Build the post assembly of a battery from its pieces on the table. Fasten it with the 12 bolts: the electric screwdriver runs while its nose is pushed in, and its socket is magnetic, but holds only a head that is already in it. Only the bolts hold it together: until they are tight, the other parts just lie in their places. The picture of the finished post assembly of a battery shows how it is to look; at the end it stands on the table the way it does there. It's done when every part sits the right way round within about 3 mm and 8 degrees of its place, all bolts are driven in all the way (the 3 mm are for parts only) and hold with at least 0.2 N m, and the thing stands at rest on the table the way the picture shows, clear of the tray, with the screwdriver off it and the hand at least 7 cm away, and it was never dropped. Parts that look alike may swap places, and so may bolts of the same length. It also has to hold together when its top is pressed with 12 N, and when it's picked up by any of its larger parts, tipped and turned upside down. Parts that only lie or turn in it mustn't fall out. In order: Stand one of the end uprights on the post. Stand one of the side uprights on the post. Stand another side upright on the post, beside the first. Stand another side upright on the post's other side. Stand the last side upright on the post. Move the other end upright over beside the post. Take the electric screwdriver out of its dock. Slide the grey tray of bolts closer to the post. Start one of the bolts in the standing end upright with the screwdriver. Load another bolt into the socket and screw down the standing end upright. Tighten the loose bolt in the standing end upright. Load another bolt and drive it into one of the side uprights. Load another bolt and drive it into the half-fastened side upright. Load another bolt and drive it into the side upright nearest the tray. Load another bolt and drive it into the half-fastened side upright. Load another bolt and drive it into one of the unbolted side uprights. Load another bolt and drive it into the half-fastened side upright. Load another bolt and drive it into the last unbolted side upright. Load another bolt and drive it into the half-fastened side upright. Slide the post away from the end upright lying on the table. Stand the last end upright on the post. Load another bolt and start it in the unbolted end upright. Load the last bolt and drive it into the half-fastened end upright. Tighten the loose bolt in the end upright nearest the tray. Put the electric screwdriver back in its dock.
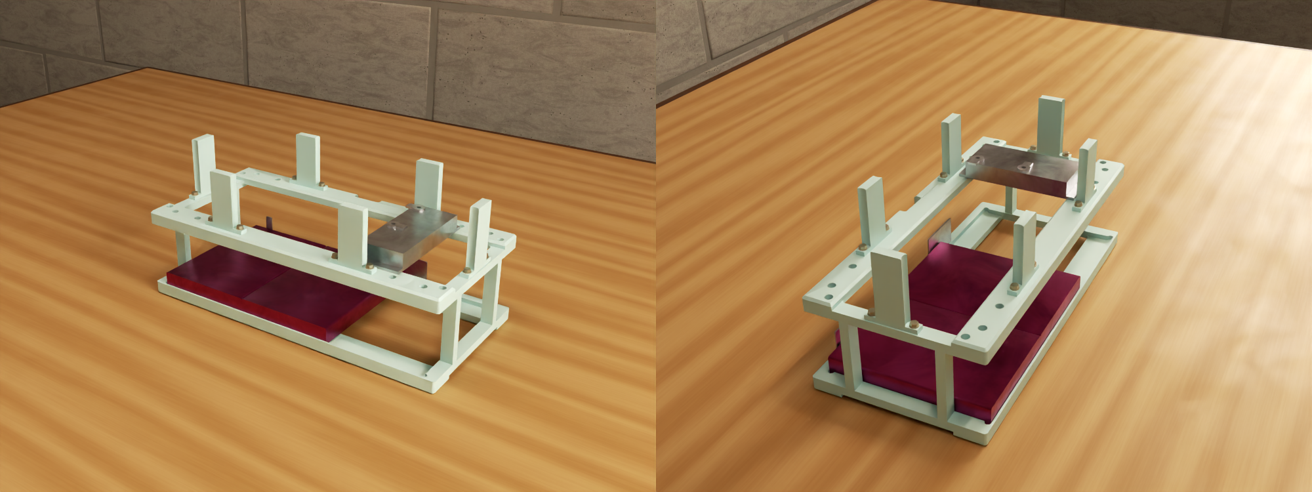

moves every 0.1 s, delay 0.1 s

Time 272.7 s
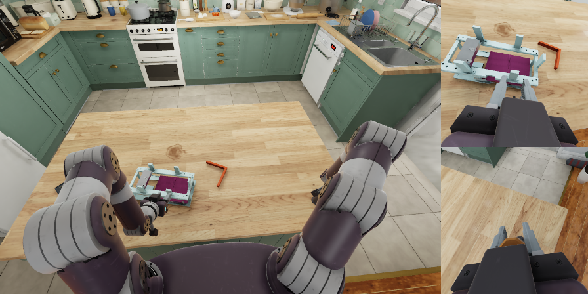C550 R632695360550577540563499422035e590585320 L440697342509565575599500488033e431591306

R498483499 L501497498496506497500
R499469499 L501494497493511497500
R499458499 L501492496490516498500
R499451499 L502491495488522501500
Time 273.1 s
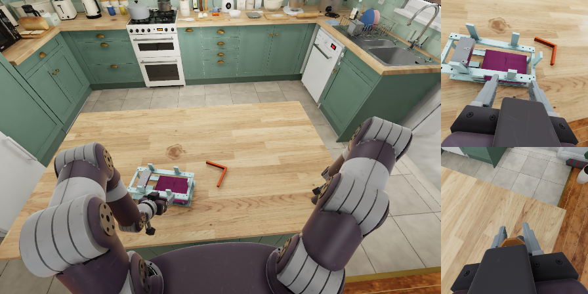C550 R632689360550577540563499422035e588579317 L441695341518569570598496479066e428586304

R499449499 L502491495488525505500
R495449500501499500500 L500492495489525509500
R487455501502497501500 L499493495491523510500
R471471501504493502500 L499495496494517508500
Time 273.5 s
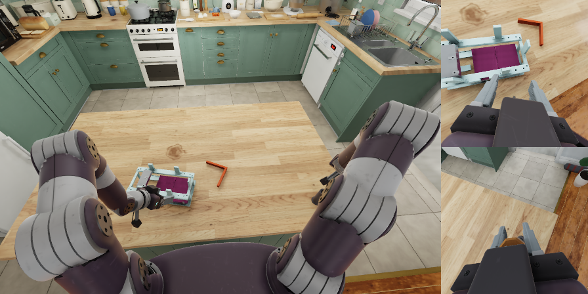C550 R631668360550577541563500423035e582563309 L442692340532582548585496448066e426576304

R457486501506489503500 L499497498497510505500
R451494502507487505500 L499499499499505503500
R451496502507487507500
R452497502507487508500
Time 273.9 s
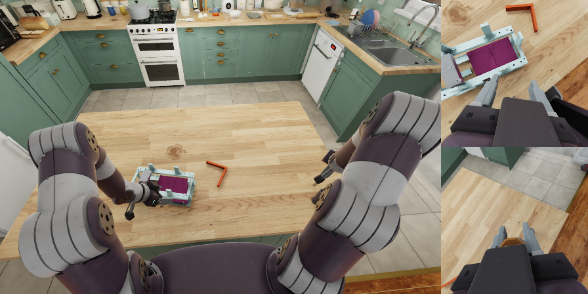C550 R613660361538575555575510434035e573554303 L442691339533587537575500434066e428572305

R454497502507487509500
R456496501506487509500
R458496501505488509500
R459497501505488510500
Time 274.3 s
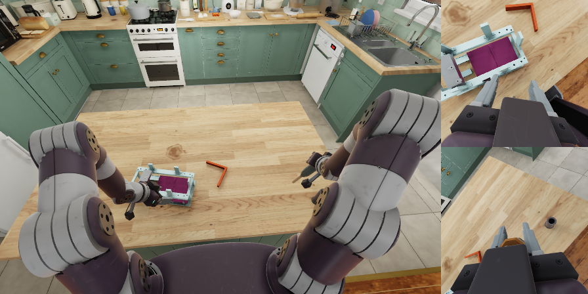C550 R596659362520573565582524448035e571553302 L442691339532587537575500434066e428572305

R459497500504487510500
R459497499504486510500
R460496500503486509500
R460497499502485509500
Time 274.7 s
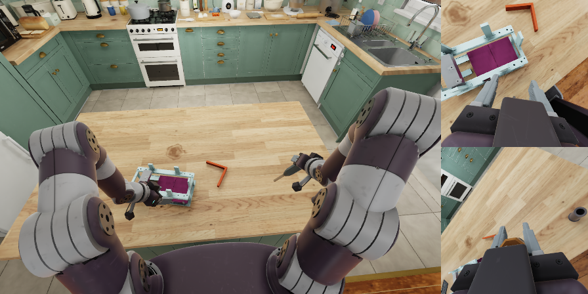C550 R576659362495570571586540468035e569552302 L442691339532587537575500434066e428572305

R460496499502484509500
R460496498502483508500
R461496497502483507500
R463496497501483507500
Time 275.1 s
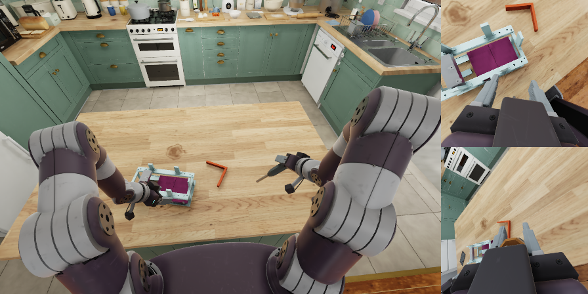C550 R561658362473567569586549486035e568553304 L442691339532587537575500434066e428572305

R467496497501484505500
R477497497501489503500
R487498497500493503500
R494498498
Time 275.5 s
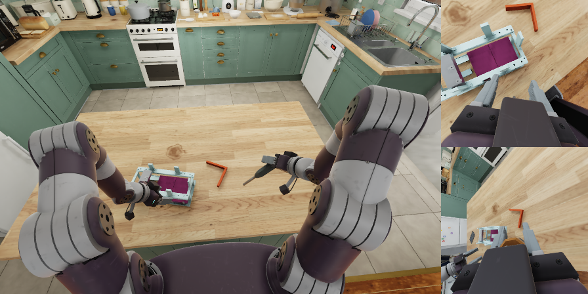C550 R548657361455564563584555505035e567554307 L442691339532587537575500434066e428572305

hold
hold
hold
hold
B500503500
